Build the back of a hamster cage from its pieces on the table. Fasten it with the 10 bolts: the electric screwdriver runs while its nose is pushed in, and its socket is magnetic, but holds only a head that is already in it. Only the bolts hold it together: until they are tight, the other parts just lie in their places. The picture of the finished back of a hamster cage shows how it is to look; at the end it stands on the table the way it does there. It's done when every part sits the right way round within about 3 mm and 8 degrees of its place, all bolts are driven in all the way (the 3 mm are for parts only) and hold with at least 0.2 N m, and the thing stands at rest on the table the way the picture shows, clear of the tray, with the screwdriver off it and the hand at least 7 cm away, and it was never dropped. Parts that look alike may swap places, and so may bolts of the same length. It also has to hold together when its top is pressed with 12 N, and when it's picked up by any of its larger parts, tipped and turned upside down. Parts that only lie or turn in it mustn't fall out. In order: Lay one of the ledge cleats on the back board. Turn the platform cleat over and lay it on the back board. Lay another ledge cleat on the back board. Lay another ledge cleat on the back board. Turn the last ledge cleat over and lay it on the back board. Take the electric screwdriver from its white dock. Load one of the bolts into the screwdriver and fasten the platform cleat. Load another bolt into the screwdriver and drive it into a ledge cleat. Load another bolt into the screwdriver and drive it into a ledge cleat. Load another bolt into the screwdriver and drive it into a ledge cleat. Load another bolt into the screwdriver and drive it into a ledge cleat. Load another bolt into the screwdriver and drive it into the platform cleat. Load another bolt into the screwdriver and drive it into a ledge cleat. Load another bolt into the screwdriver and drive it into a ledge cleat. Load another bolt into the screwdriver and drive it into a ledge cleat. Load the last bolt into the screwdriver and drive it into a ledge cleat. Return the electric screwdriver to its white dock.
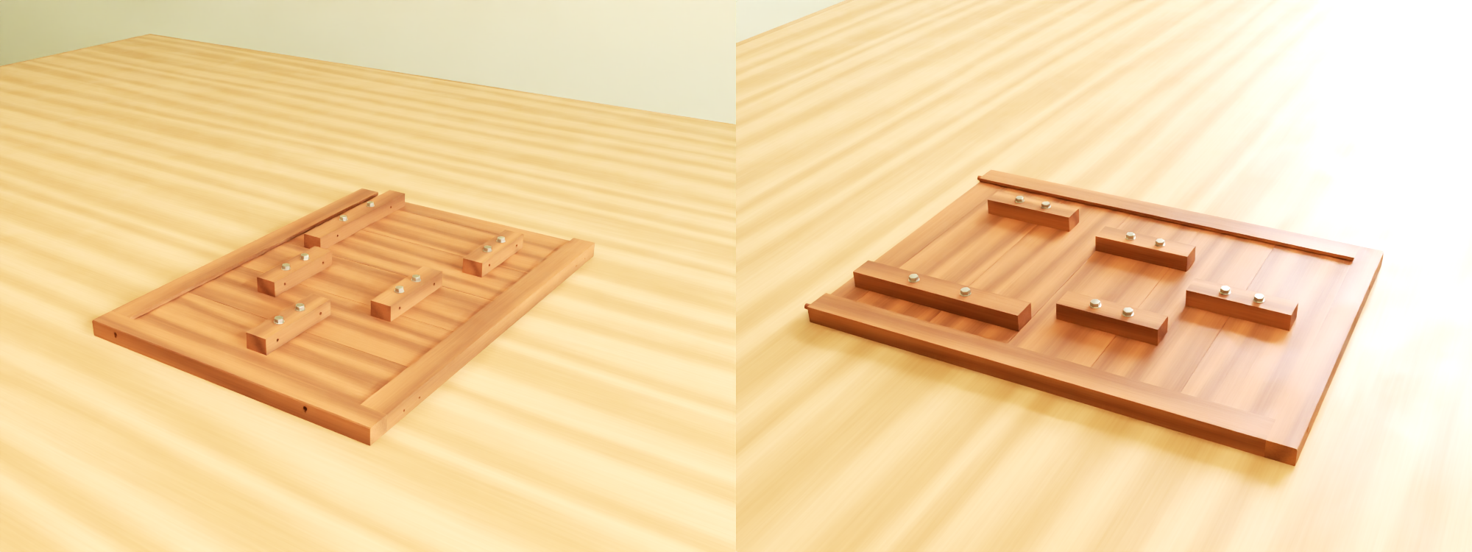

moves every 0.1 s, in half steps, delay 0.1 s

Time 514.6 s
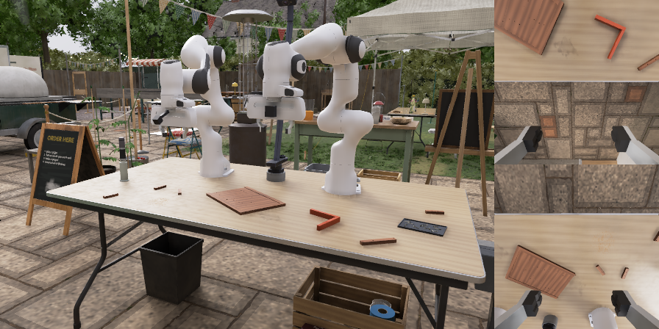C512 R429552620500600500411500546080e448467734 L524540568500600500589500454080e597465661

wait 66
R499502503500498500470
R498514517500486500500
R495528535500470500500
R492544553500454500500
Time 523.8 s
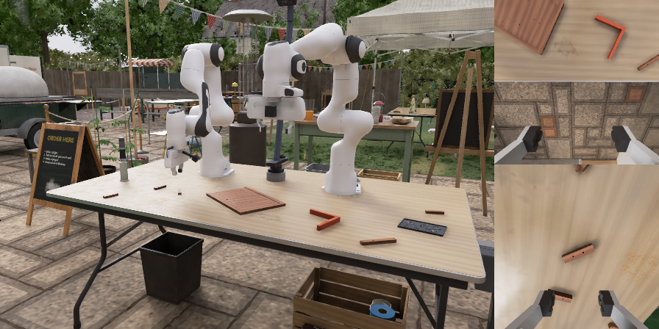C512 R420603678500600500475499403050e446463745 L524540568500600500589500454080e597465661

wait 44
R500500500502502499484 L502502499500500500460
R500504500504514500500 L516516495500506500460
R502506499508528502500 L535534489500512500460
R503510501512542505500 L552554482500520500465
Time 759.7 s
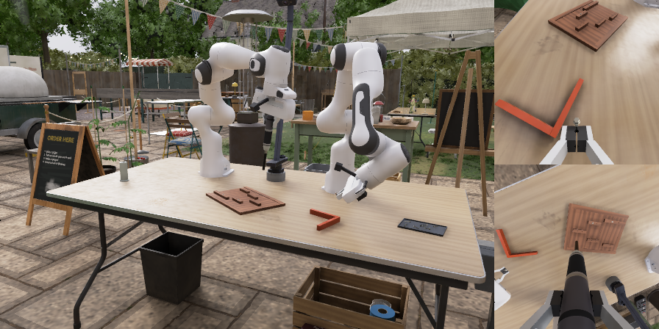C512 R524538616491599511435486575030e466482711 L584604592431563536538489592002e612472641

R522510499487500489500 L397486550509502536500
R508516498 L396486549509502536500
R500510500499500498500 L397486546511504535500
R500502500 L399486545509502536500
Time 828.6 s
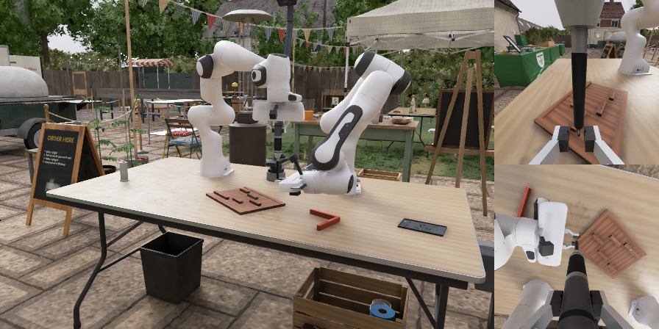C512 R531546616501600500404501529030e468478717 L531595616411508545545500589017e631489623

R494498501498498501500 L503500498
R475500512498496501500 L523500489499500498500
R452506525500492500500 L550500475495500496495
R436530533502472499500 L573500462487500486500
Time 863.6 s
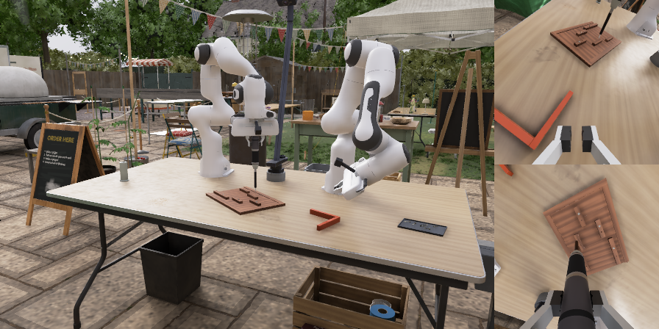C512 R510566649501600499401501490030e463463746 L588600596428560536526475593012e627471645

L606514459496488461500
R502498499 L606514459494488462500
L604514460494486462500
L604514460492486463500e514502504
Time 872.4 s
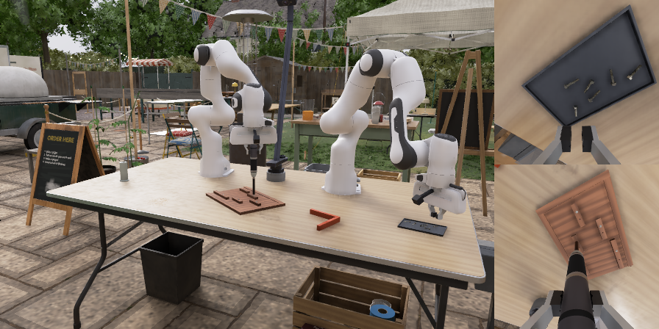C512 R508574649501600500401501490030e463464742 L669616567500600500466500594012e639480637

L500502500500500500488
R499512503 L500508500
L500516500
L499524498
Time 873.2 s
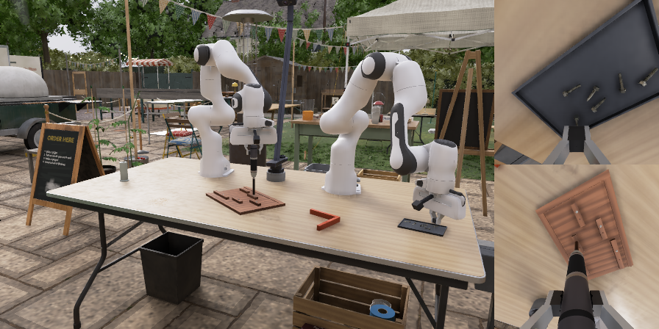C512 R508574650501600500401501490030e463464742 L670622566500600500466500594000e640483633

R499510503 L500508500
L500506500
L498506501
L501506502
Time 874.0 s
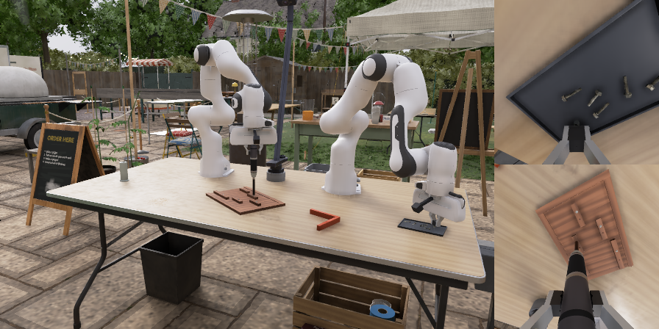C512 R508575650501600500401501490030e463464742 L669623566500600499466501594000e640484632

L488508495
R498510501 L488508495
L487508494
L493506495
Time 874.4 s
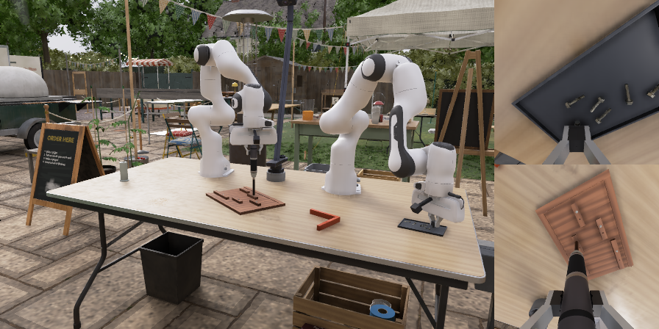C512 R508575650501600500401501490030e463465742 L668623565501600499466501594000e639484631

L495500499
L498492501
L500484500500500500514
L503474501500502500512
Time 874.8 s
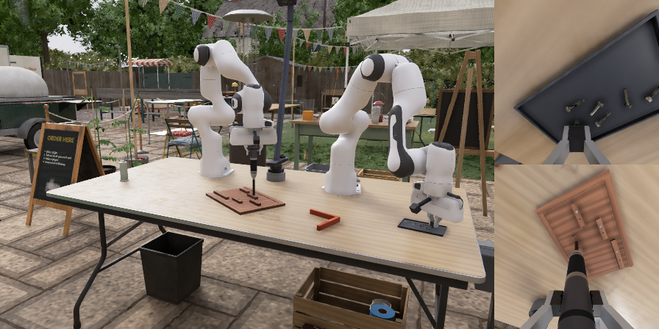C512 R508575650501600500401501490030e463465742 L667622564500600500466500594000e639483632

R499508503 L506470503500506500514
L509472504500508500500
L511484503500506500500
L508494502500504500500
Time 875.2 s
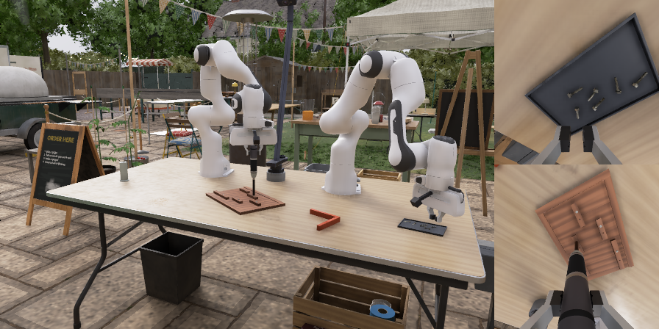C512 R508575650501600500401501490030e463465742 L668617565500600500470500595014e638481635

R498510501
hold
hold
hold
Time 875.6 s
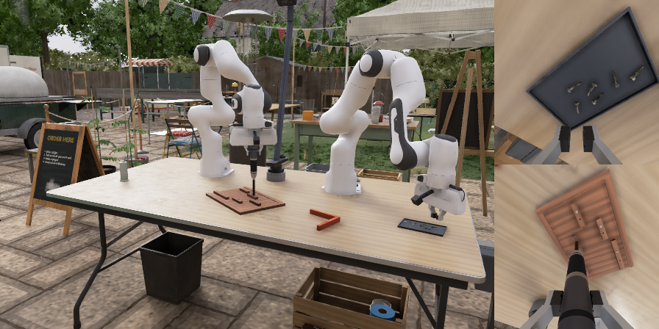C512 R508575650501600500401501490030e463465742 L669617565500600500471500596014e638480636

hold
hold
hold
R499508503
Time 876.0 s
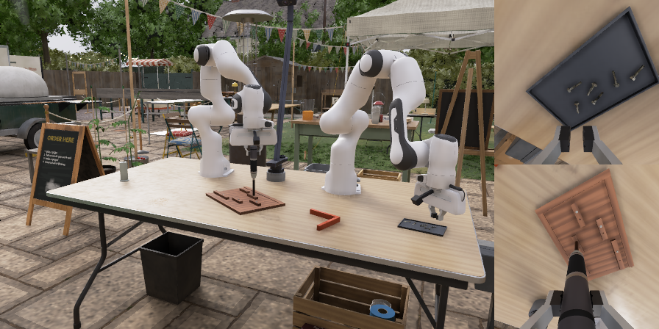C512 R508575650501600500401501490030e463465742 L669617565500600500471500596014e638480636

hold
hold
R498508501
hold
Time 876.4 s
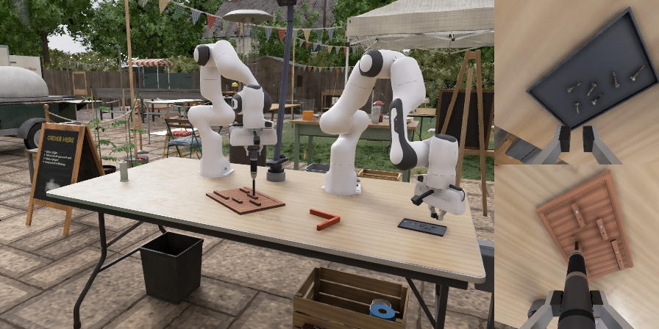C512 R508575650501600499401501489030e463465742 L669617565500600500471500596014e638480636

hold
hold
hold
hold
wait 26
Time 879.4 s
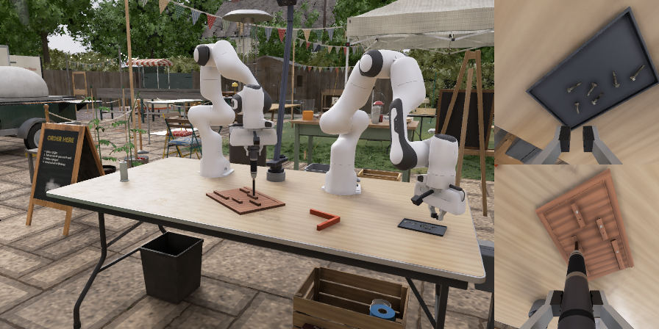C512 R508576650501600500401501490030e463465742 L669617565500600500471500596014e638480636

hold
hold
hold
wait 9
L501510502500494500500
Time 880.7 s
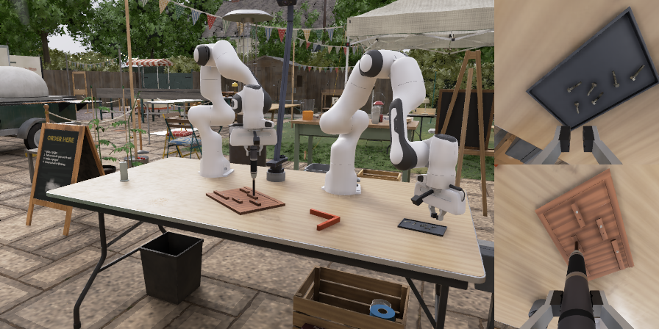C512 R508576650501600500401501490030e463465742 L669617565500600500471500596014e638480636

L501520502501488502500
L499528503501486502500
L500524500500486500500
L500520500
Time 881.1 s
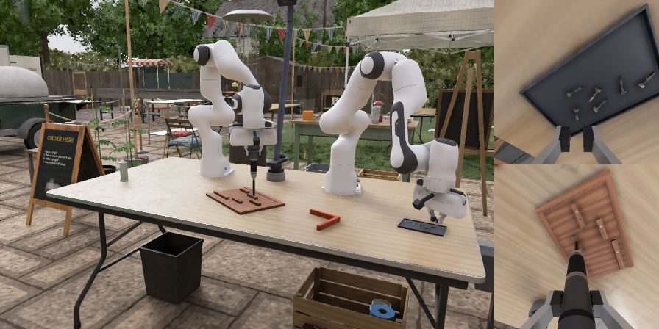C512 R508576650501600500401501490030e463465742 L669621565500600500464500593014e639482633

L500514500
L500508500
L500508500
L500506500
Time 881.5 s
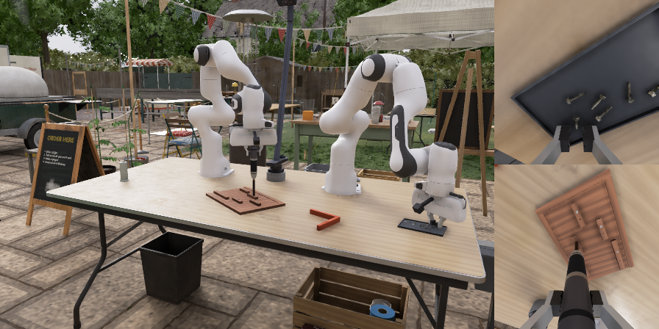C512 R508576650501600500401501490030e463465742 L669624565500600500462500592014e639484631

L498506501
L500504500
L500504500
hold
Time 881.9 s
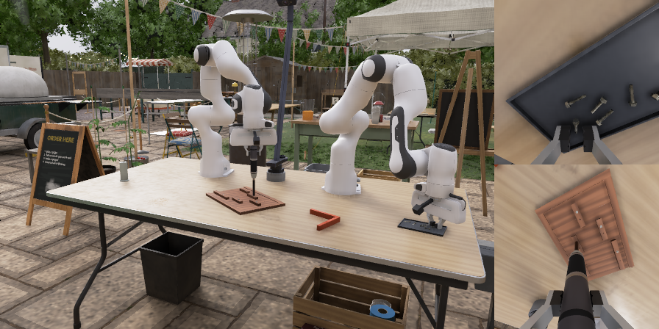C512 R508576650501600500401501490030e463465742 L669625565500600500462500592014e640485631

hold
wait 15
L500500500500500500486
hold
hold
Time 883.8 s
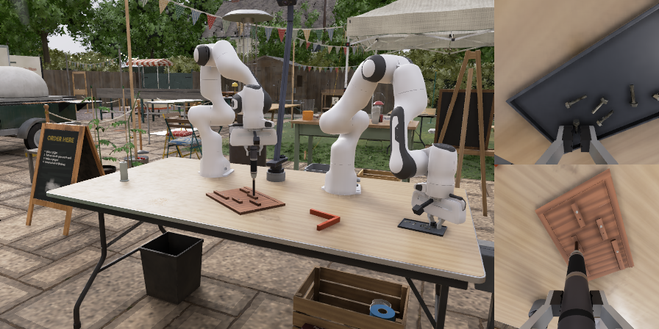C512 R508576650501600500401501490030e463465742 L669625565500600500462500592002e640485631

hold
L500498500
L500490500
R499508503 L500482500
L502474499e501486518
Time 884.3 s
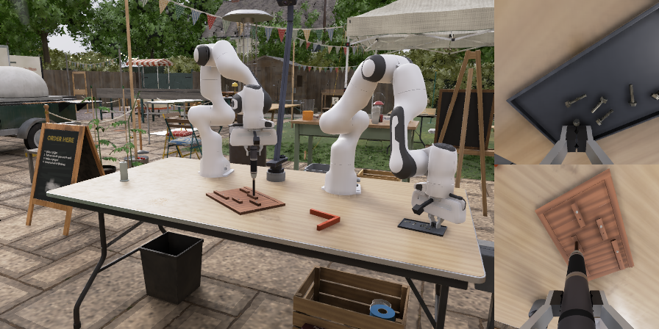C512 R508576650501600500401501490030e463465742 L669624565500600500462500592002e640485631

L500478500
L500486500
hold
hold
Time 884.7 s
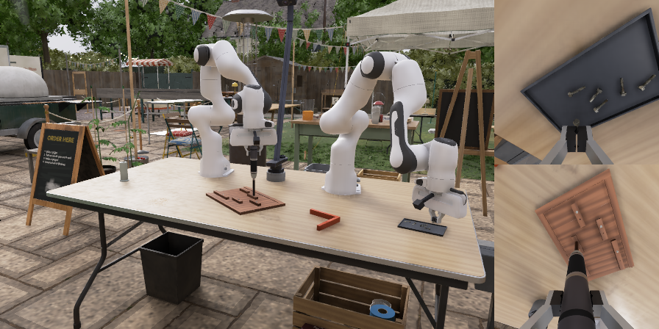C512 R508576650501600500401501490030e463465742 L669620565500600500462500592002e639482634

hold
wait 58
R508508502501500506500 L496494500
R534506503500500521500 L480476505502502503500
R558504508499498533500 L457462513504504507500
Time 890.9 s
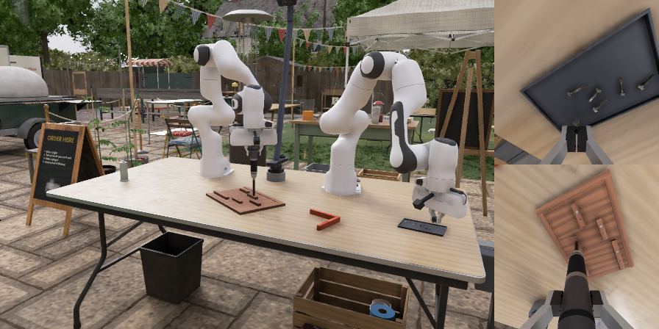C512 R509575649500600500401500490030e463465741 L669619565500600500462500592002e639482634

R566508510496498537500 L431460524505508513500
R563514509498500536500 L407468535508510518500
R565516508498500536500 L400470542509512520500
R564514507498498532500 L398472543509512520500
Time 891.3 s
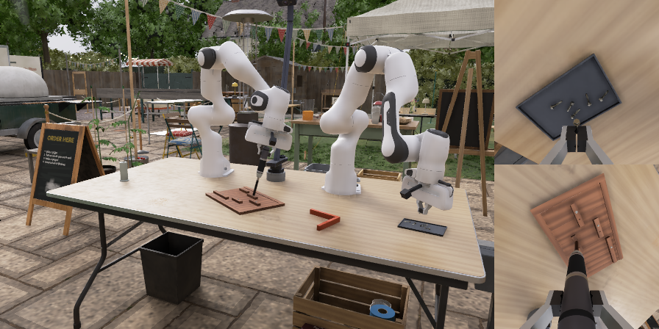C512 R523577651468595496406468491030e471471729 L652611571490599504468493594002e632473643

R556502505499498522500 L397472541509512520500
R540482497499500510500 L396474540510512522500
R516452479499500498500 L396474540509512523500
R501428467501500490500 L394478541510514524500
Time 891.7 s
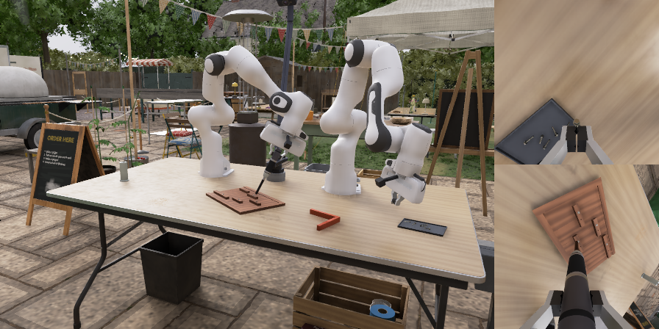C512 R533576651456589495411455491030e476475725 L631606579477597511478483596002e625468651

R495414459501500486500 L393478539509516527500
R497414460501500486500 L393480539509516532500
R495412456500500484500 L390482538508516534500
R493412453502502483500 L389486537509516536500
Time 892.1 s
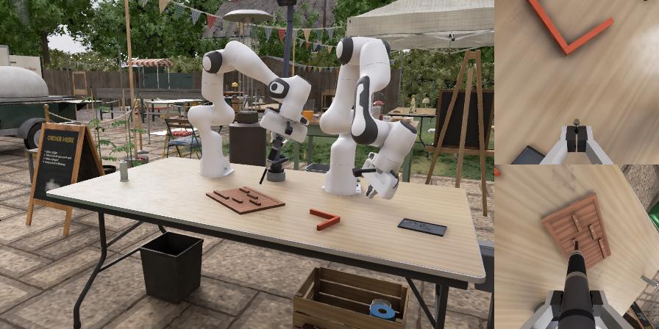C512 R532559643465594496407465490030e472472728 L608601588460589520493475597002e619466655

R494414446501502481500 L393488535509518539500
R495422440502500480500 L394488536507518544500
R494434430502500476500 L392490537507516547500e513512474
R495450424502500471500 L391494540506516550500
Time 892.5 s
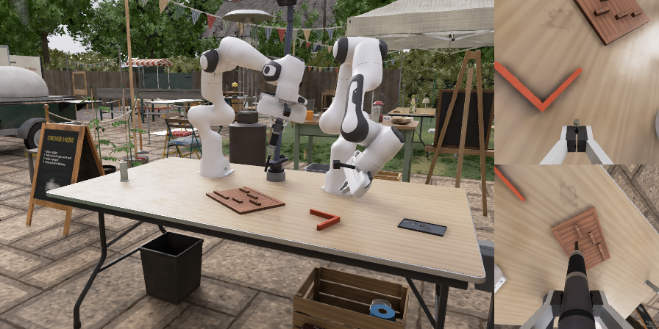C512 R531541631479598498403479490030e470473726 L586599595440574531513471595002e618467652

R495474424501500469500 L392498542503516554500
R496494438501500474500 L392500542503514556500
R496512461501502486500 L392500542503512556500
R500516484500502493500 L391500540503510556500
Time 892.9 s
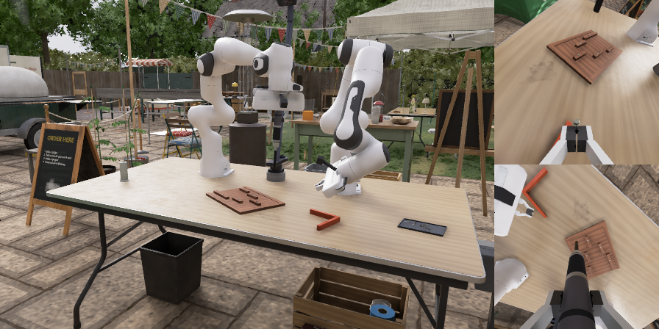C512 R530537617499600499401499489030e468477718 L563598604422547540534478592002e623473641

R502512496 L391498540501508557500
L396496540500506556500e533574418
L407494535499502547500
L423492531501500534500
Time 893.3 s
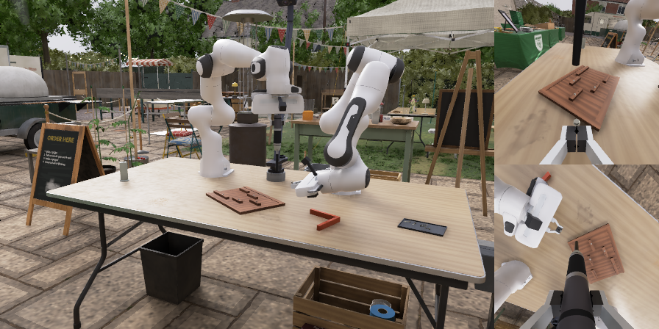C512 R531539616501600500400501490030e467477718 L543598611413518545545493589002e628483628

L444490523500500516500
L467490515
L483494507
hold
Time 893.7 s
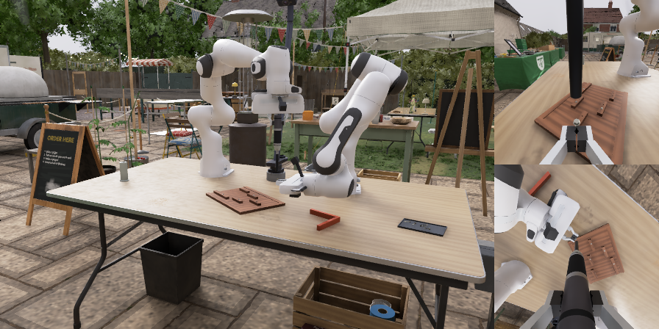C512 R531539616501600500400501490030e468477718 L531596616411505546546500589002e628489622

L500500500501500502500
hold
hold
hold
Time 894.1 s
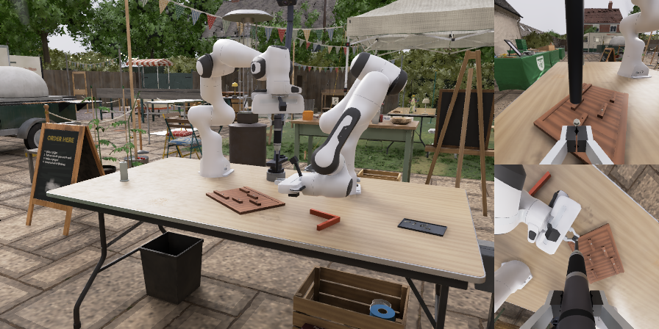C512 R531539616501600500400501490030e468477718 L530596616411504546546500589002e628490622

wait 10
R498510501
R495528503
R495532503
R497522502
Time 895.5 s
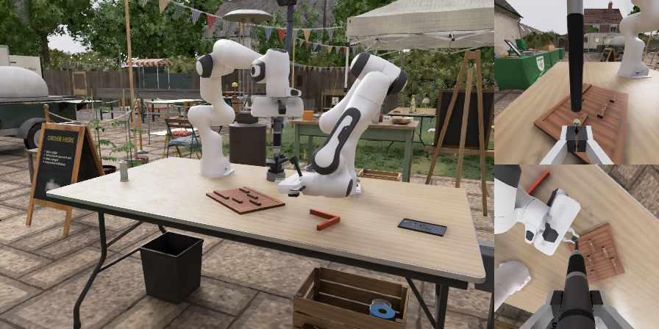C512 R530544616501600500400501490030e467477718 L530596616411504546546500589002e628490622

R499512503
R498510501
R500506500
hold
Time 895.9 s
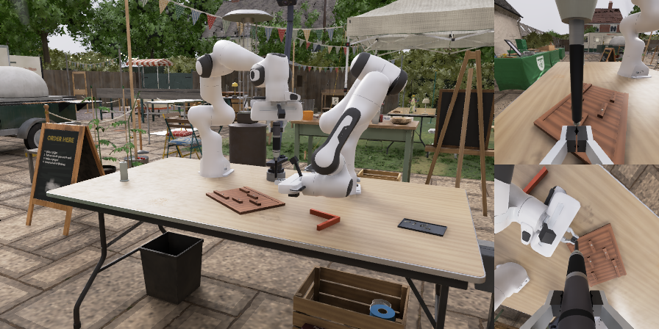C512 R530546617501600500400501490030e467477718 L530596616411504546546500589002e628490622

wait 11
R502500499
R505500497
R507500496500516500500
R503500498500558500500
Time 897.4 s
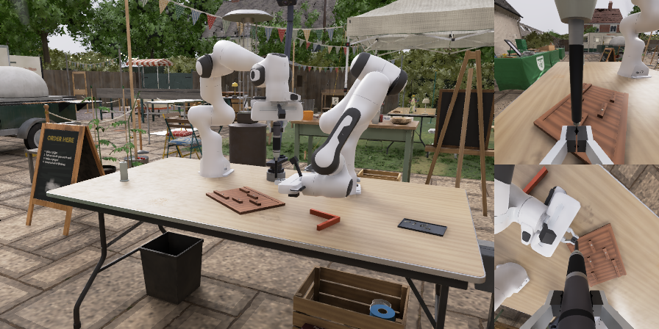C512 R530546616500600500400500491030e468478717 L530596616411504546546500589002e628490622

R498498501500594500500
R498498501500608500500
R498498501500610500500
R498500501500610500500
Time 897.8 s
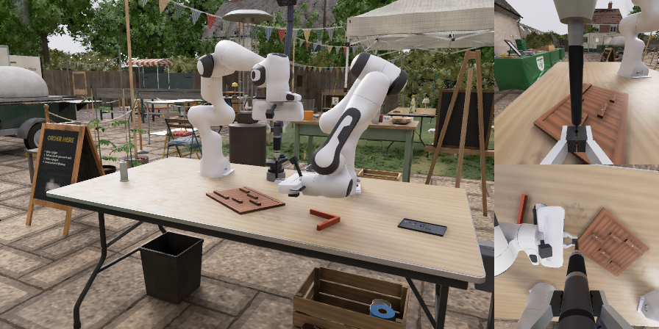C512 R530546616500600500412501547030e469477718 L530596616411504546546500589001e628490622

R498500501500574500500
R500500500501488502500
R502498499501418502500
R502498499501392502500
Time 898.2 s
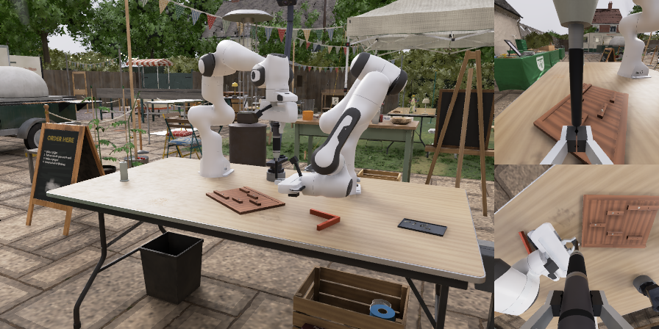C512 R530546616500600499440501580030e470477719 L530596616411504546546500589001e628490622

R502498499500392500500
R500500500500394500500
R502500499500410500500
R500498500500452500500
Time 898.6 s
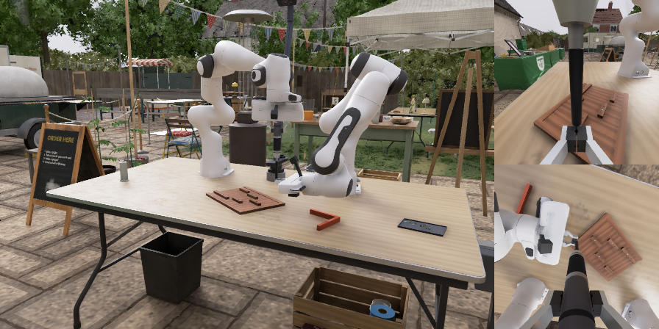C512 R531546616500600500401500512030e468478718 L530596616411504546546500589001e628490622

R500498500
R500498500499500498500
hold
R500498500499498498500
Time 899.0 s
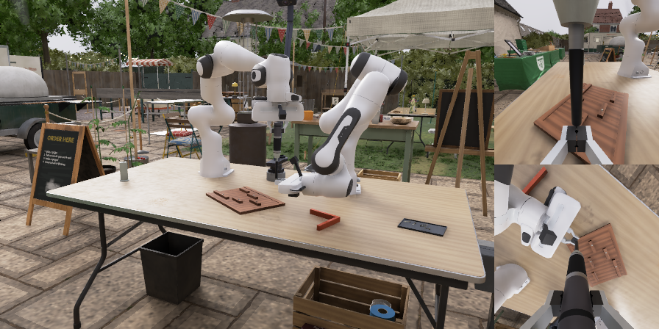C512 R531546616500600500400500491030e468478717 L530596616411504546546500589001e628490622

hold
hold
hold
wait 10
R499498498499532498500
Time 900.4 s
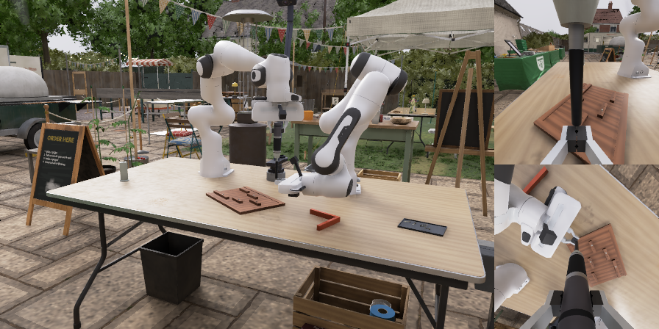C512 R530546616500600500400500490030e468478717 L530596616411504546546500589001e628490622

R499498498499576498500
R499498498500604500500
R500498500498610501500
R498498501498608501500
